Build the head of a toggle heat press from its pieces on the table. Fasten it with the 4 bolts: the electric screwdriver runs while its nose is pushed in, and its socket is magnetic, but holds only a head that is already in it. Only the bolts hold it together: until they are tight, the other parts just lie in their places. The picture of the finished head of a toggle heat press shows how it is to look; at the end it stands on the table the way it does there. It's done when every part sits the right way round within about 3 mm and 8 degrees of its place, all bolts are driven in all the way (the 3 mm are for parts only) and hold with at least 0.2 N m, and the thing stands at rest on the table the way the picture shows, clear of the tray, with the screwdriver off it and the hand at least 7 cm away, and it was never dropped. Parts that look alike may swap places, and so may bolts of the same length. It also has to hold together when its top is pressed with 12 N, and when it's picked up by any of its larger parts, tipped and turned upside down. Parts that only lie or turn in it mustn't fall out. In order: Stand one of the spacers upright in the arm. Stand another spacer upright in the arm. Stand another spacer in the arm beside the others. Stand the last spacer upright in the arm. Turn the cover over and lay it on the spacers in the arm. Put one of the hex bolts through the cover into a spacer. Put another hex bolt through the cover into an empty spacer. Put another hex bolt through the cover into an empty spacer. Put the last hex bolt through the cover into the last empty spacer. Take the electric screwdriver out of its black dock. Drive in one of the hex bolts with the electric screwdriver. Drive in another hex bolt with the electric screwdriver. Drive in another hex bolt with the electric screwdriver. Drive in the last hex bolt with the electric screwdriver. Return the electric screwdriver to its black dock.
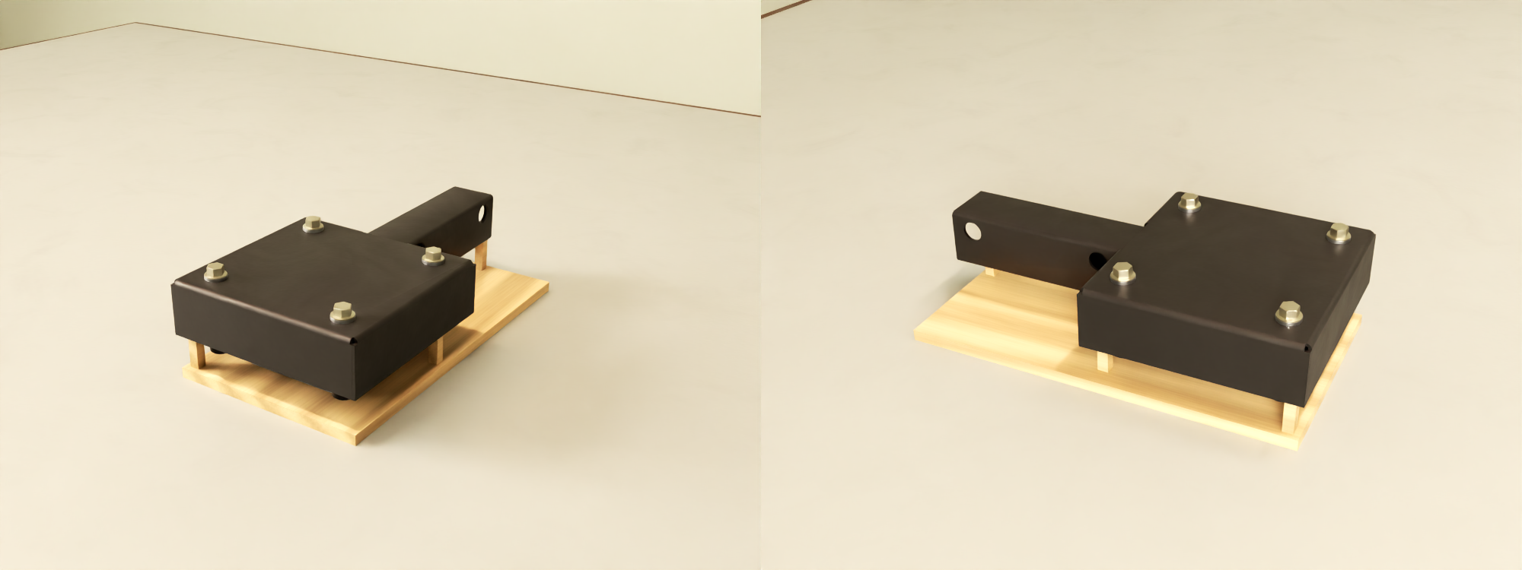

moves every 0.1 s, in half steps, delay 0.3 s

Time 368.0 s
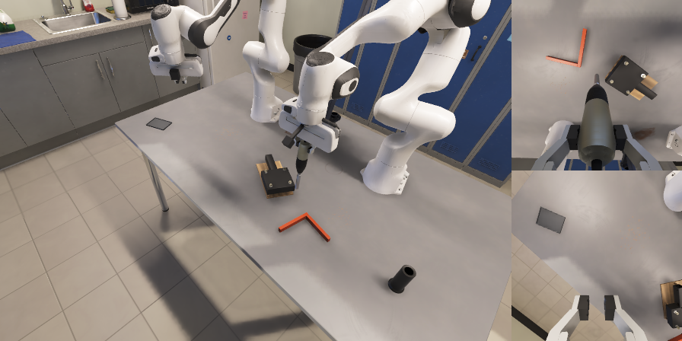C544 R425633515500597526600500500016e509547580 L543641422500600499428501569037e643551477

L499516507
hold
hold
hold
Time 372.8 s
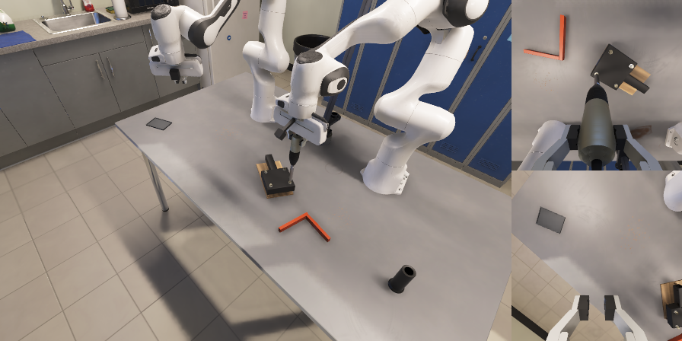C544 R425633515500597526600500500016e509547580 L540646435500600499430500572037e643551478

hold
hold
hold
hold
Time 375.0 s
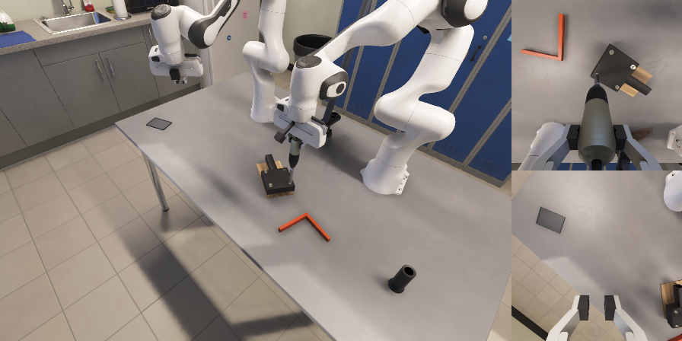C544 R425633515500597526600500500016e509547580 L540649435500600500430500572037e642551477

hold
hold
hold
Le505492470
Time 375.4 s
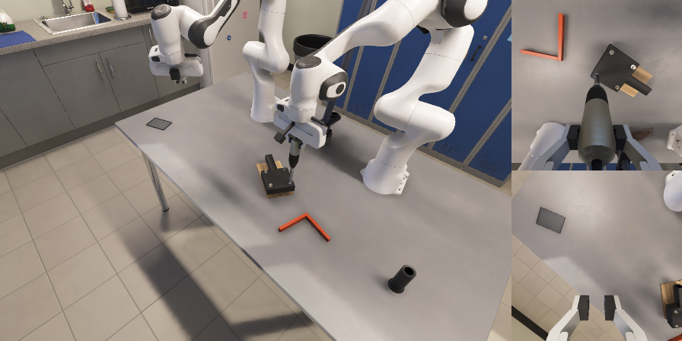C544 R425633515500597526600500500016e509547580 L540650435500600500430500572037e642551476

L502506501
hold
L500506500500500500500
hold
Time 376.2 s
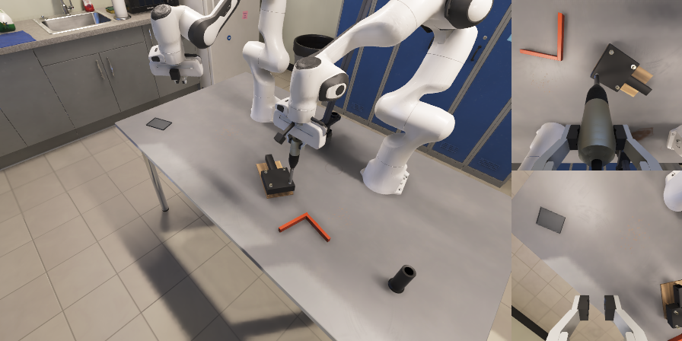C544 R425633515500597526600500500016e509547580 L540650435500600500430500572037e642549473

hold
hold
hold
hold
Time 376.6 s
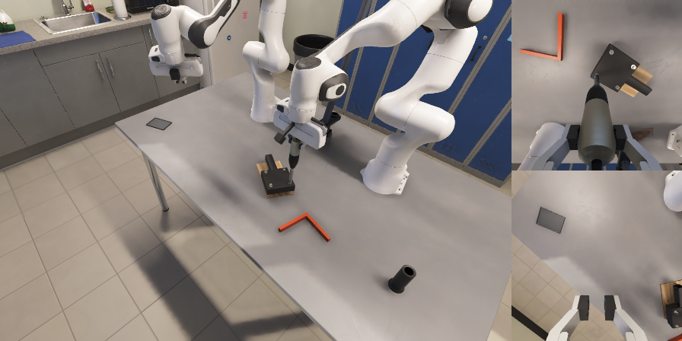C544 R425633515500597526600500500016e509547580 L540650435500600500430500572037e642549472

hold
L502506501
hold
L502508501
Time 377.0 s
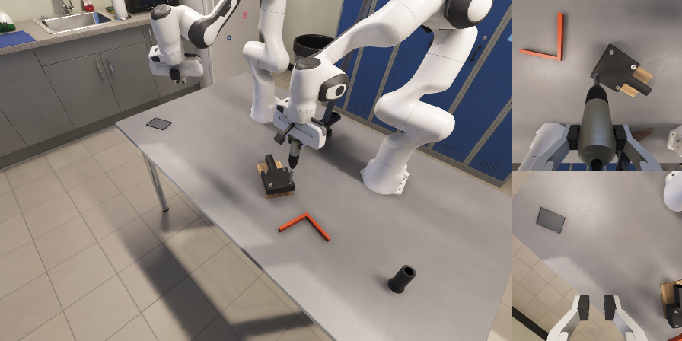C544 R425633515500597526600500500016e509547580 L540650435500600500430500572037e642549472

hold
L500506500
hold
hold
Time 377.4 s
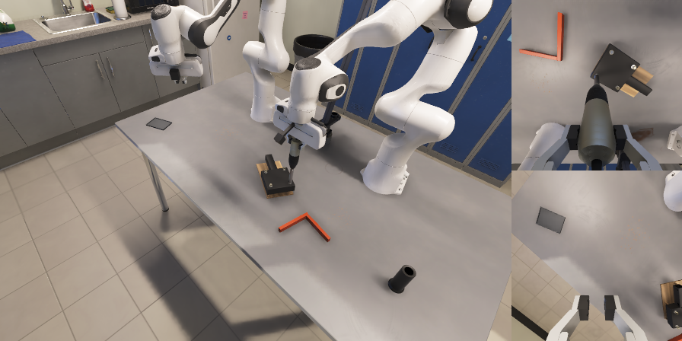C544 R425633515500597526600500500016e509547580 L540651435500600500430500572037e642549472

L503508500
hold
hold
L500506500
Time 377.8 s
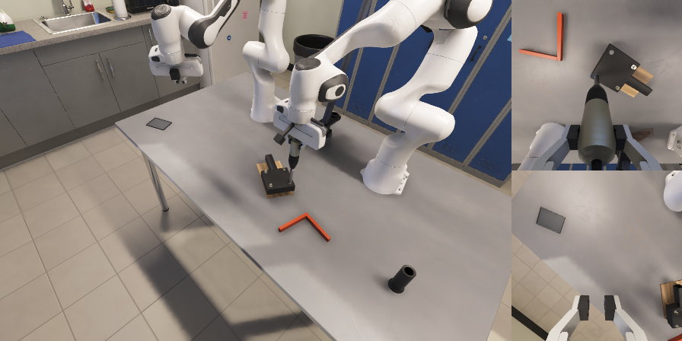C544 R425633515500597526600500500016e509547580 L540651435500600500430500572037e642549472

hold
L500508500
hold
hold
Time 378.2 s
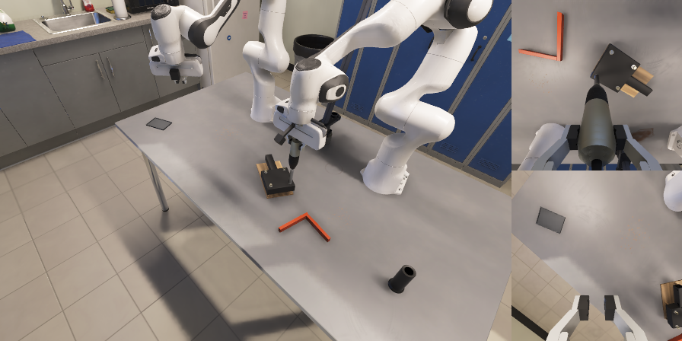C544 R425633515500597526600500500016e509547580 L540651435500600500430500572037e642549472

hold
hold
L502508501
hold
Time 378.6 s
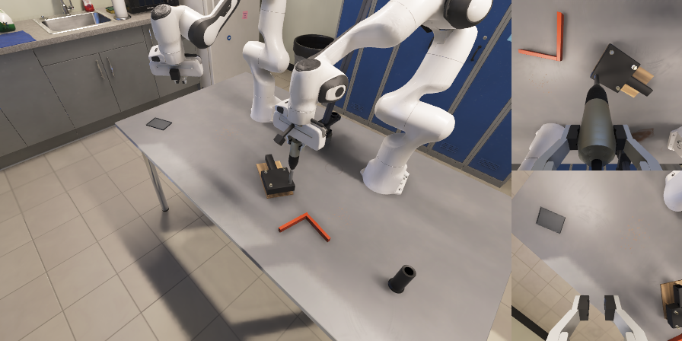C544 R425633515500597526600500500016e509547580 L540651435500600500430500572037e642549472

hold
hold
hold
hold
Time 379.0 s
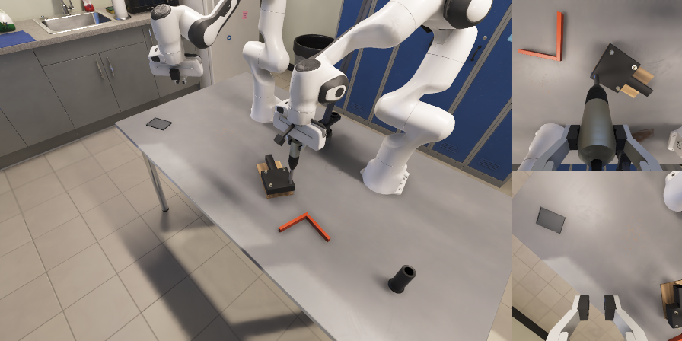C544 R425633515500597526600500500016e509547580 L540652435500600500430500572037e642549472

hold
Le506490454
hold
hold
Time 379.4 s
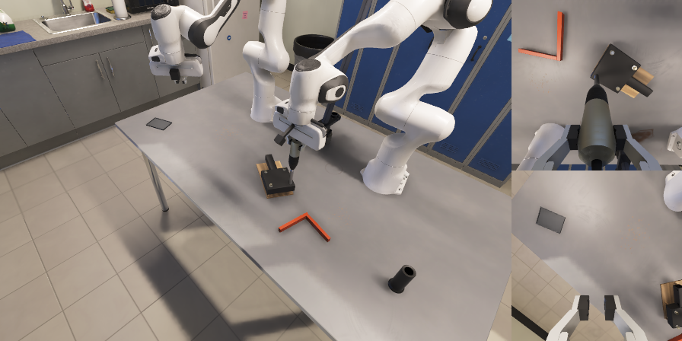C544 R425633515500597526600500500016e509547580 L540652435500600500429500571037e642549472

L500506500
L500508500
hold
hold
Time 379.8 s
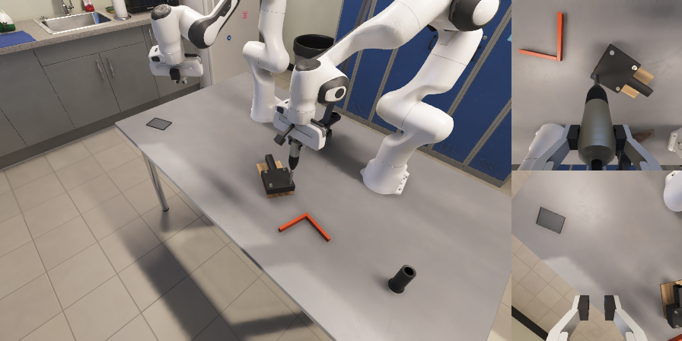C544 R425633515500597526600500500016e509547580 L540652435500600499430501572037e643548467

hold
hold
hold
hold
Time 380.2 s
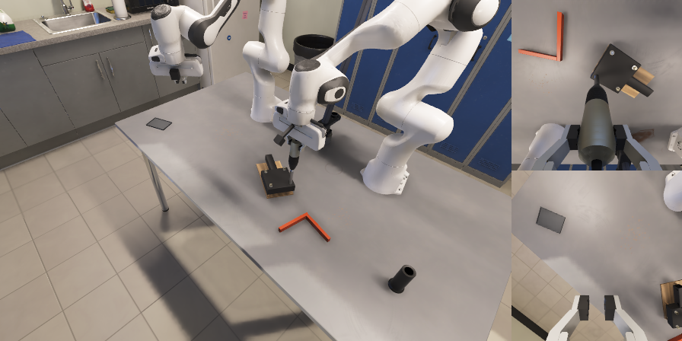C544 R425633515500597526600500500016e509547580 L540652435500600500430501572037e642548466

hold
hold
L502502501
L503494500
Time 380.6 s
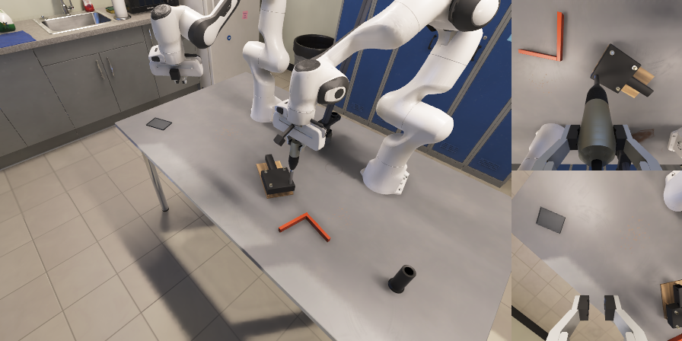C544 R425633515500597526600500500016e509547580 L540652435500600500430501572037e642548466

L502482501
L502470501
L486462509
L463470521
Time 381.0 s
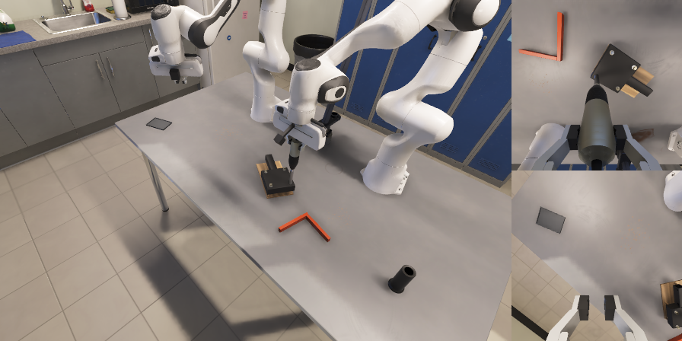C544 R425633515500597526600500500016e509547580 L540651435500600500430500572037e643548467

L440484535
L422492546
L417496549
L424496545
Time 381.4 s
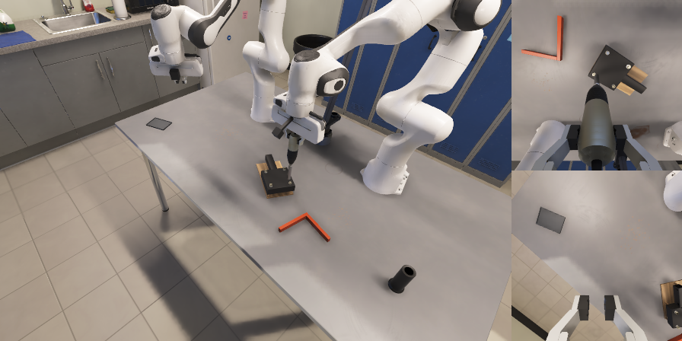C544 R425633515500597526600500500016e509547580 L537645437500600500430500572036e643548467

L441498534
L466506521
L486510509
L497506503
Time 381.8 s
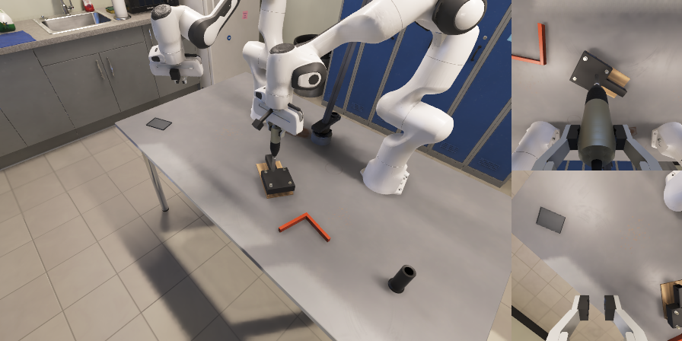C544 R425633515500597526600500500016e509547580 L521645447501600499430501571036e631548460

L500502500
L501500498
L501500498
hold
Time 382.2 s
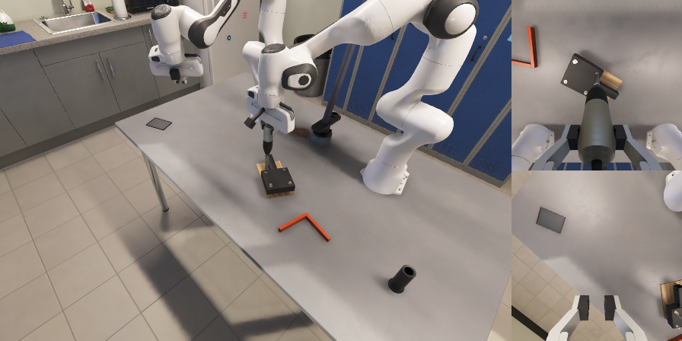C544 R425633515500597526600500500016e509547580 L516646450500600500430500572036e626548457

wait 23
L499498502
L496500505
L496500505
L497500503
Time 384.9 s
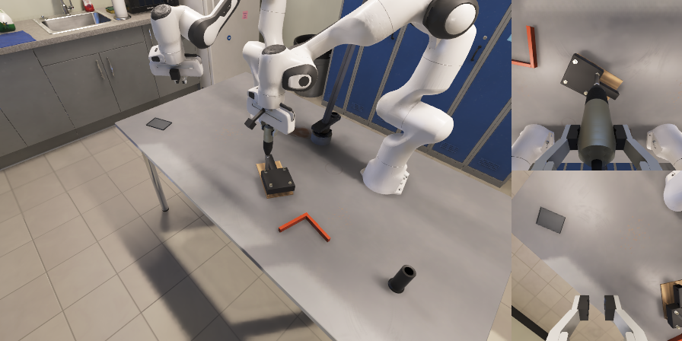C544 R425633515500597526600500500016e509547580 L516647450500600500430500572036e626548457

L498500499
hold
L500500500
hold
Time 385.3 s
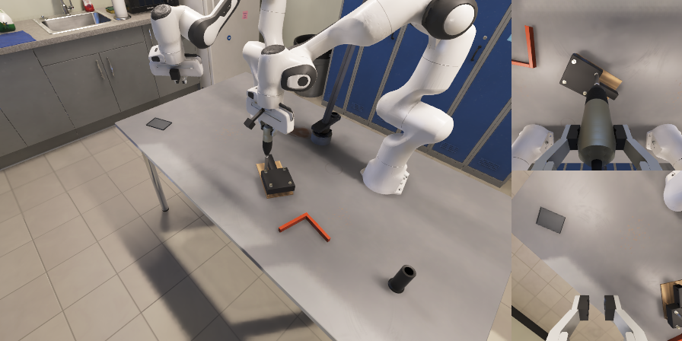C544 R425633515500597526600500500016e509547580 L515647450500600500430500572036e626549456

hold
hold
hold
hold
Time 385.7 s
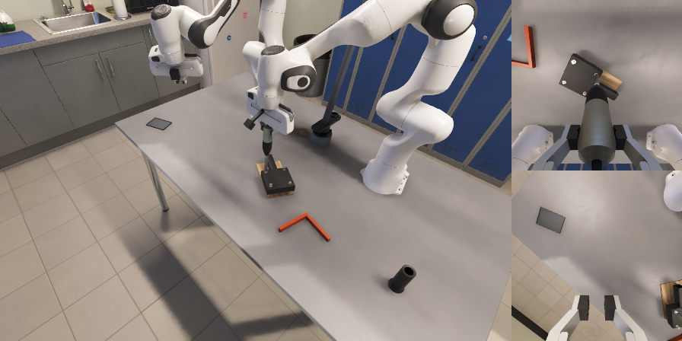C544 R425633515500597526600500500016e509547580 L515648450500600500430500572036e625549456

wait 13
L501504498
L501510498
L500512500
L502512501
hold
hold
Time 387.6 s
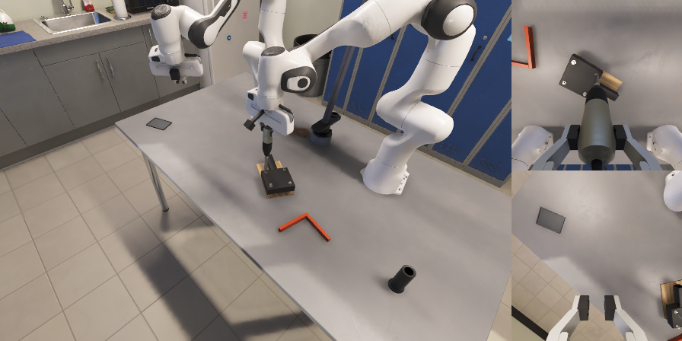C544 R425633515500597526600500500016e509547580 L515648450500600500430500572036e625549456

hold
L500508500
hold
L500504500
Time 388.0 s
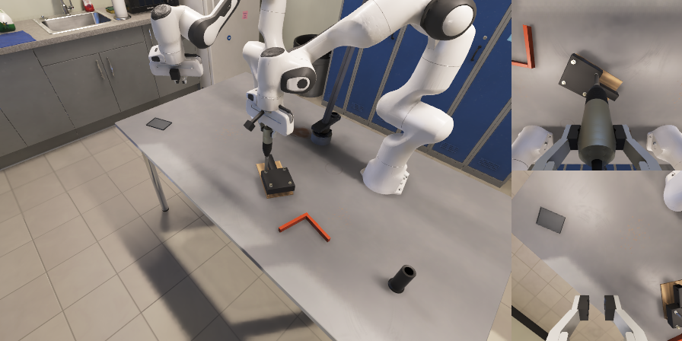C544 R425633515500597526600500500016e509547580 L515649450500600500430500572036e625549456

L500506500
hold
L502506501
hold
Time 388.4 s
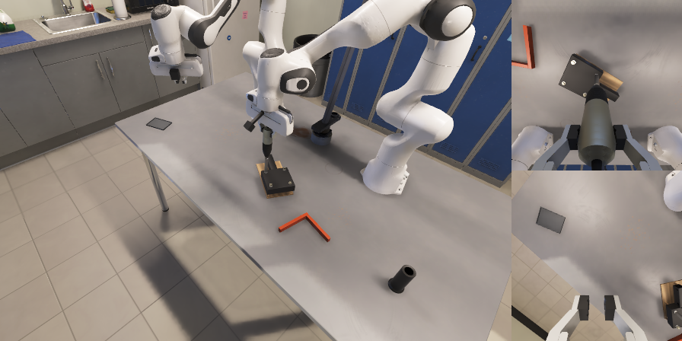C544 R425633515500597526600500500016e509547580 L515650450500600500430501572036e624549455

hold
hold
hold
hold
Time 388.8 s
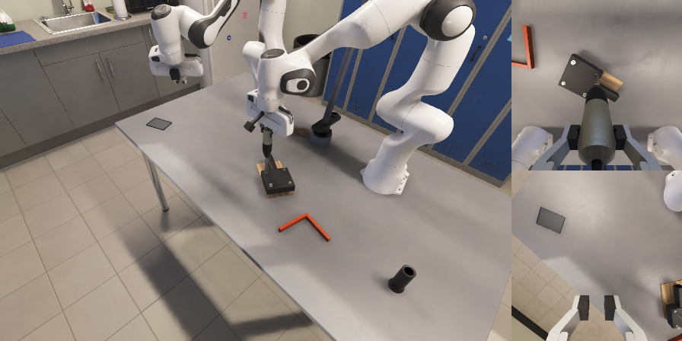C544 R425633515500597526600500500016e509547580 L515650450500600500430500572036e624549455

hold
L500506500
hold
L502506501
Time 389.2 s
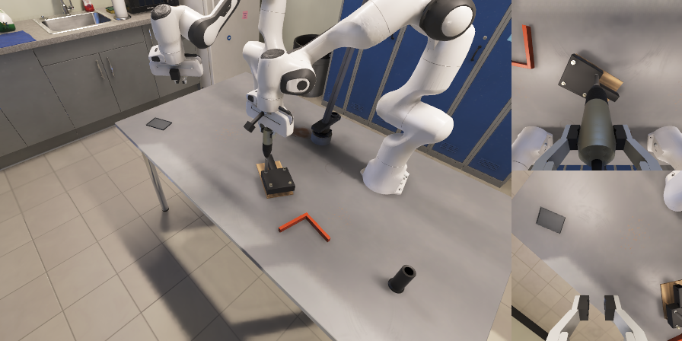C544 R425633515500597526600500500016e509547580 L515650450500600500430500572036e624549455

L502508501
hold
hold
hold
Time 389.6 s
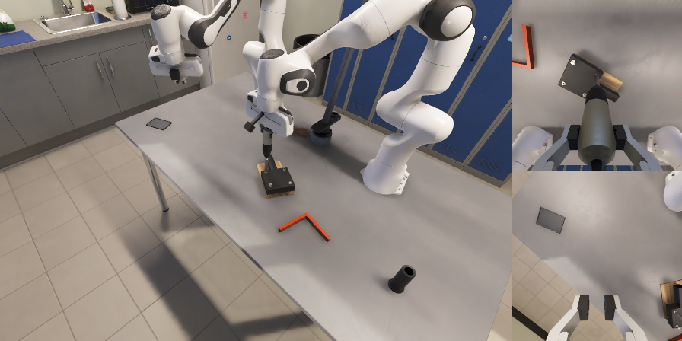C544 R425633515500597526600500500016e509547580 L515650450500600500430500572036e624549455

hold
L500508500
hold
hold
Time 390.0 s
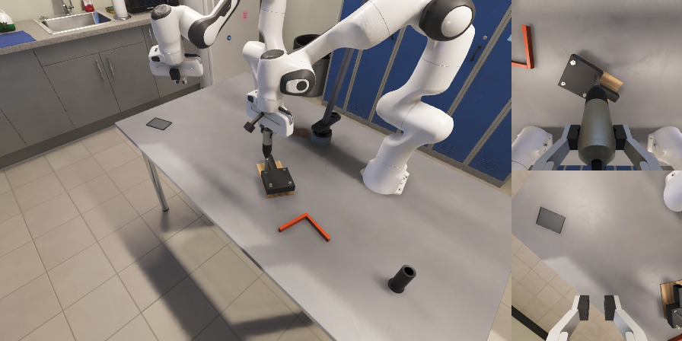C544 R425633515500597526600500500016e509547580 L515651450500600500430501572036e624549455

L502506501
hold
hold
L500506500
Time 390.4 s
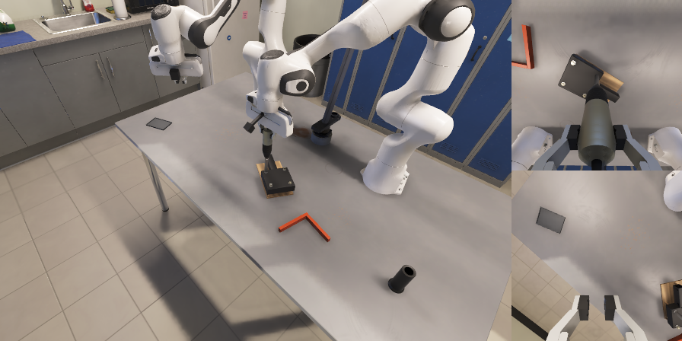C544 R425633515500597526600500500016e509547580 L515651450500600499430501571036e624549455

L500508500
hold
hold
L502508501
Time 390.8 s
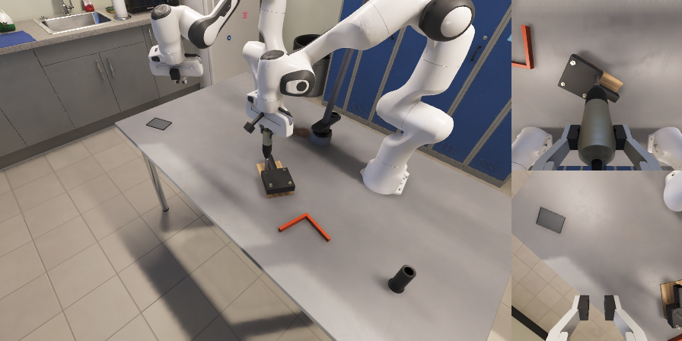C544 R425633515500597526600500500016e509547580 L515651450500600499430501572036e624549455

hold
hold
hold
hold
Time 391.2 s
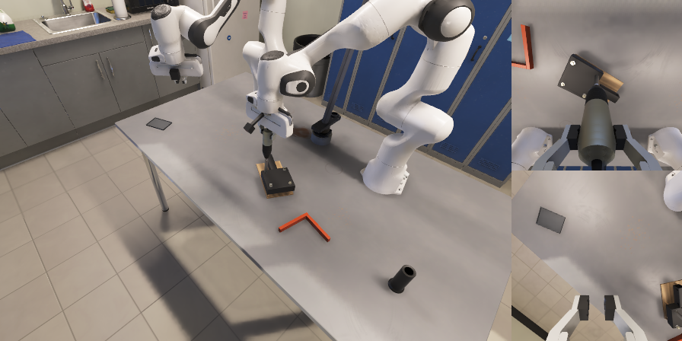C544 R425633515500597526600500500016e509547580 L515651450500600499430501571036e623549455

L500508500
hold
hold
hold
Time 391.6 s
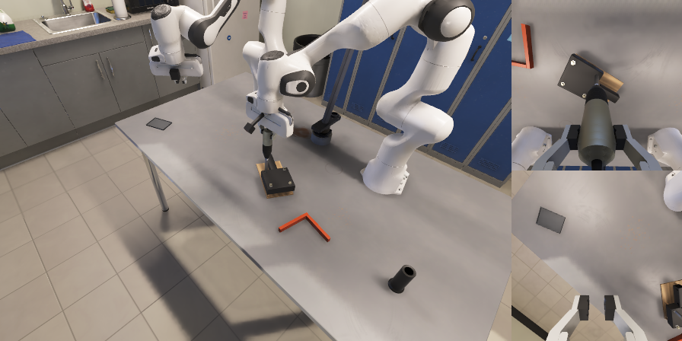C544 R425633515500597526600500500016e509547580 L515651450500600499430501571036e623549455

L502508501
hold
hold
hold
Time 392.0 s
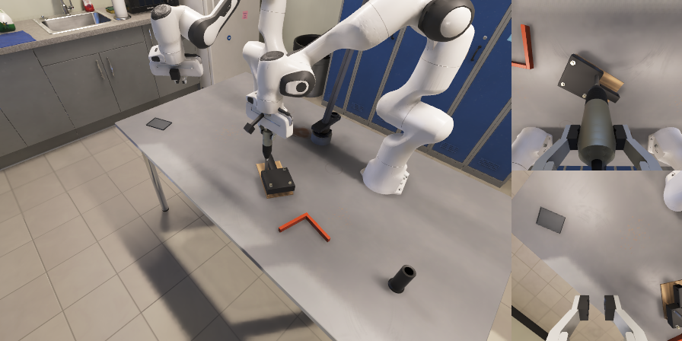C544 R425633515500597526600500500016e509547580 L515652450500600500430501571036e623549455

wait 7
L500504500
L500500500
L500498500
L500498500
L500498500
hold
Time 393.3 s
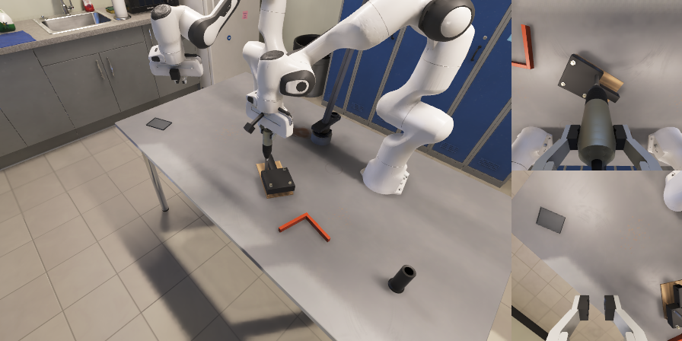C544 R425633515500597526600500500016e509547580 L515651450500600500430501572036e623549455

L500504500
L500508500
L500512500
L500512500
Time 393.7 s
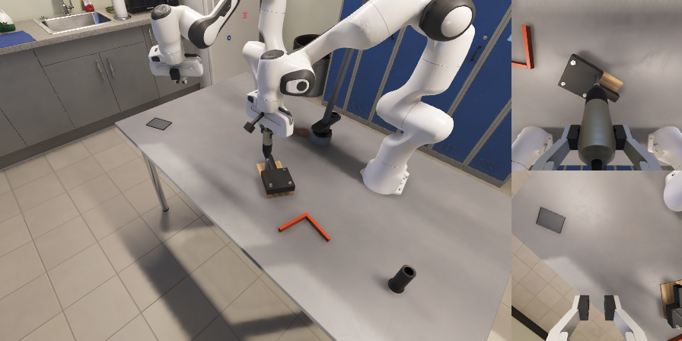C544 R425633515500597526600500500016e509547580 L515651450500600500430500572036e624549455

hold
hold
L502508501
hold
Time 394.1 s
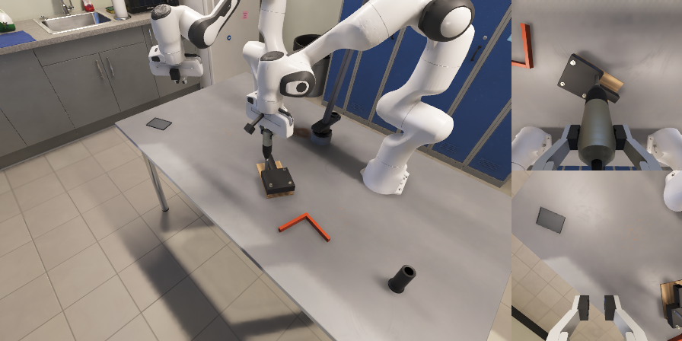C544 R425633515500597526600500500016e509547580 L515652450500600500430501571036e623549455

hold
hold
hold
hold
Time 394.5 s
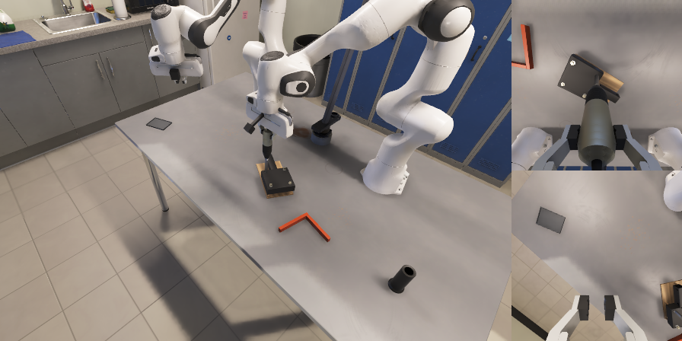C544 R425633515500597526600500500016e509547580 L515652450500600500430501571036e623549455

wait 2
L500502500
L502492501
L502482501
L500476500
L501466487
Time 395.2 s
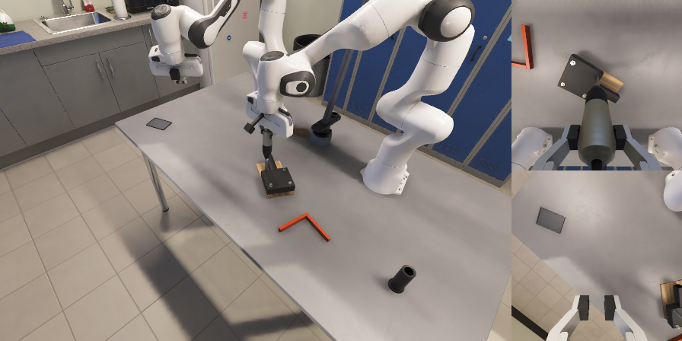C544 R425633515500597526600500500016e509547580 L515651450500600500430501572036e623549455

L505466473
L512478447
L518490431
L518498425
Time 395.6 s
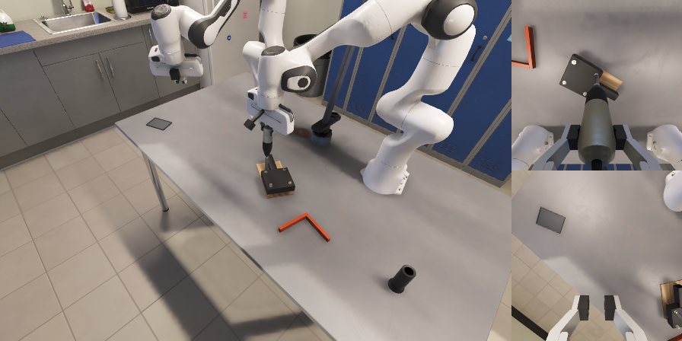C544 R425633515500597526600500500016e509547580 L516647449500600500430500572036e626549456

L514498435
L509504457
L504510480
L501510493
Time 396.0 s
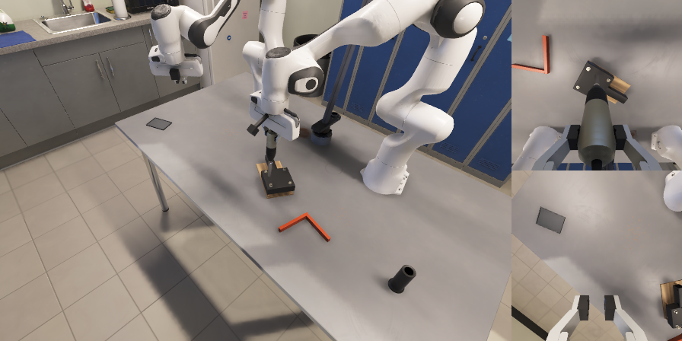C544 R425633515500597526600500500016e509547580 L519644436500600500430500572036e628548456

hold
L499500502
L499500502
hold
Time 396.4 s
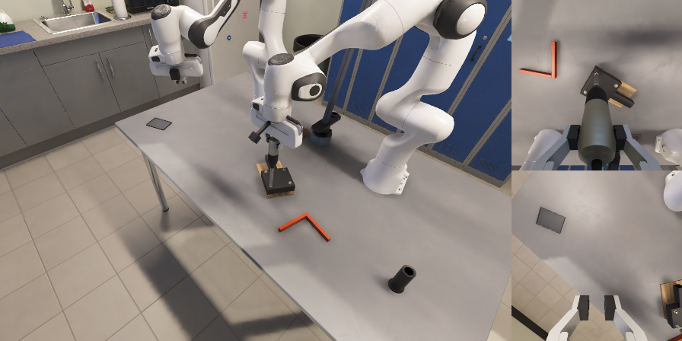C544 R425633515500597526600500500016e509547580 L520646430500600500430500572036e628548455

hold
hold
hold
hold
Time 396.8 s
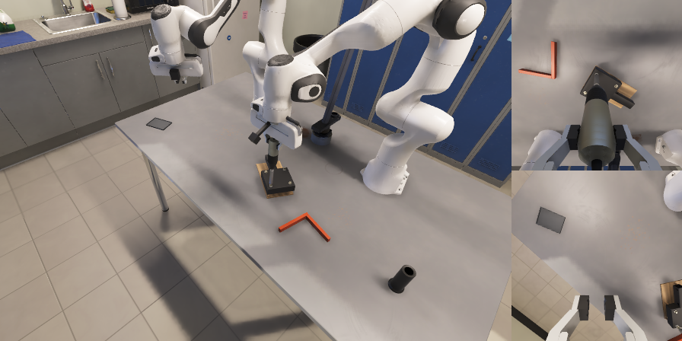C544 R425633515500597526600500500016e509547580 L520647430500600500430500572036e627548455

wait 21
L502500501
hold
hold
L500498500
L500500500
hold
hold
hold
